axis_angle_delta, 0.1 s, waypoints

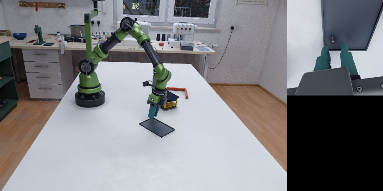R 342 -220 38, -15 10 -98, -60 -80 1, 22. Camera 222 -1189 571, 7 91 -41, 100 -5 4

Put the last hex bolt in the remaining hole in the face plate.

position: 0.0 0.0 -0.4; rotation: 0.78 0.53 -0.33 0.5; gripper: 1.1
